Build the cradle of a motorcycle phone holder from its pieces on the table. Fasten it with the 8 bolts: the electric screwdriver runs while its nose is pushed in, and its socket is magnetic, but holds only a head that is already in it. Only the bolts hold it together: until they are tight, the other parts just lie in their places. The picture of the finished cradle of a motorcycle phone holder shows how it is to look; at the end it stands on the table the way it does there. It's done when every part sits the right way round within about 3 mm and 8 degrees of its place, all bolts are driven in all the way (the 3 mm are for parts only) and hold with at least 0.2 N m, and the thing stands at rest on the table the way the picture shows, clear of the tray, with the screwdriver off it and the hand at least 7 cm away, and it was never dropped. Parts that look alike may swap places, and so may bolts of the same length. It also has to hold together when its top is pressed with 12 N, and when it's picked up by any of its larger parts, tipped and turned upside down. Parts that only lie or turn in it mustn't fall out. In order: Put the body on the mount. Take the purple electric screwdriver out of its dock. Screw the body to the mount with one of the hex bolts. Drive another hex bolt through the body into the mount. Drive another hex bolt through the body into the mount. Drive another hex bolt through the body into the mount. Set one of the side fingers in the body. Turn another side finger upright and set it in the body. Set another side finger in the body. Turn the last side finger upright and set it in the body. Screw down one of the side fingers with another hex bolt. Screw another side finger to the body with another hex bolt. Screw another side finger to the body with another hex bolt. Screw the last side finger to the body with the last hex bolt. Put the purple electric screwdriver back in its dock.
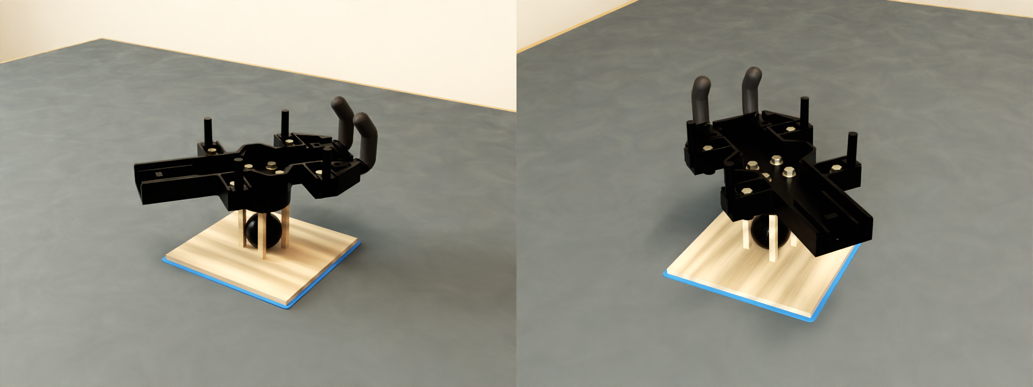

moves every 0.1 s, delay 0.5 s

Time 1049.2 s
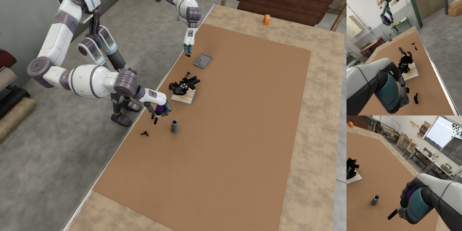C553 R481732436500600500600500502025t522537652i534582654m509583653e349696467 L522768588499600500511500599000t524454633i528431635m509444578e501738720

L494520481499503500500
L498521489
L501518494
L501512497
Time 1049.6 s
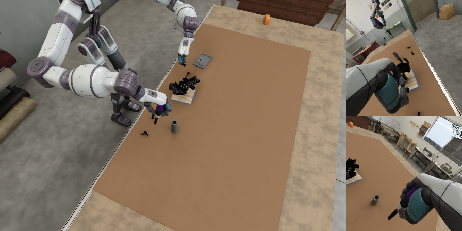C553 R481732436500600500600500502025t522537652i534582654m509583653e349696467 L514773570499600500521500598000t524454633i528431635m509444578e503744702

L501507499
hold
hold
Rt501522493
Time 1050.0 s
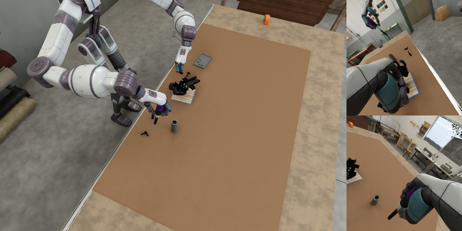C553 R481732436501600500600499502025t522537652i534582654m509583653e349696467 L510782561499600499526501597000t524454633i528431635m509444578e501748694

hold
hold
hold
hold
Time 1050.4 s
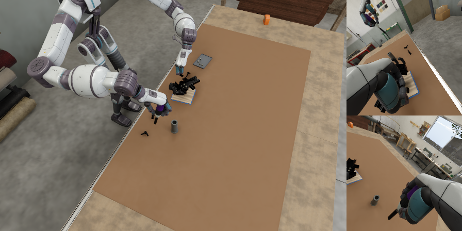C553 R481732436501600500600499502025t522537652i534582654m509583653e349696467 L511786560499600499526501597000t524454633i528431635m509444578e500749694

hold
hold
Lt501497498
hold
hold
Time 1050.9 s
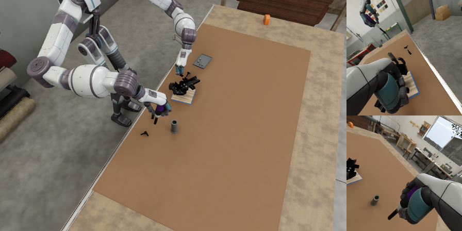C553 R481732436501600500600499502025t521537652i534582654m509583653e349696467 L511786560499600499526501597000t524454633i528431635m509444578e500749694

hold
Rt502523493 Lt501496499i500503499
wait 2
Ri498490497
hold
Li501504498
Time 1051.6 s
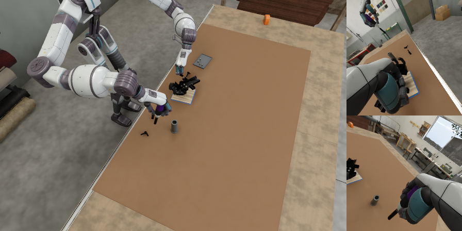C553 R481732436501600500600499502025t521537652i534582654m509583653e349696467 L511786560499600499526501597000t525454632i528431635m509444578e500749694

hold
hold
hold
hold
hold
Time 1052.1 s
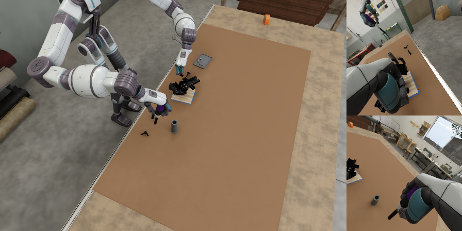C553 R481732436501600500600499502025t521537652i533583654m509583653e349696467 L511786560499600499526501597000t525454633i527431635m509444578e500749694

hold
hold
hold
hold
Lt501497499
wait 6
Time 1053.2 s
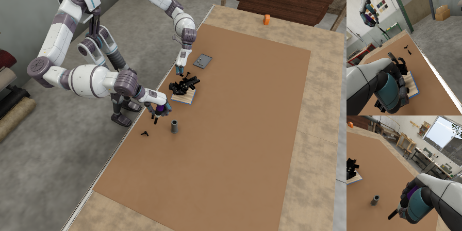C553 R481732436501600500600499502025t521537652i533583654m509583653e349696467 L511786560499600499526501597000t525454633i528431635m509444578e500749694

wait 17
L500500499499498501500
L502500498497494502500
L503501498495491502500
L504501497496493501500
L502502496
L502502496
L501502497
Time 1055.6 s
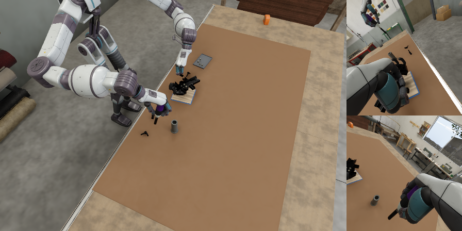C553 R481732436501600500600499502025t521537652i533583654m509583653e349696467 L511786560498600498524502597000t525454633i528431635m509444578e500749694

L500500497499501500500
L499500498499503500500
L499500499500505500500
L500499499500508500500
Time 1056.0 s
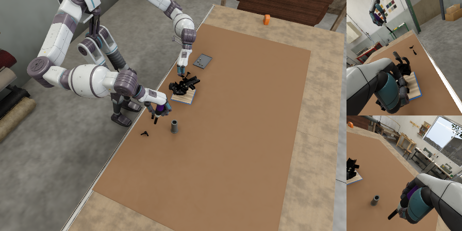C553 R481732436501600500600499502025t521537652i533583654m509583653e349696467 L512786558497600494516507598000t525454633i528431635m509444578e498752695

L501499500500512500500
L503500501500516500500
L504500500500517500500
L505500499500516500500e510490486
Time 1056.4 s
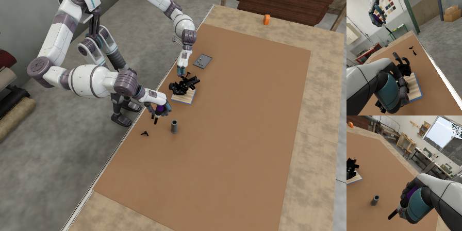C553 R481732436501600500600499502025t521537652i533583654m509583653e349696467 L512787557497600493519507598000t525454633i528431635m509444578e498752694

L505500499500514500500
L506499498500511500500
L504500497
L504500496501500500500
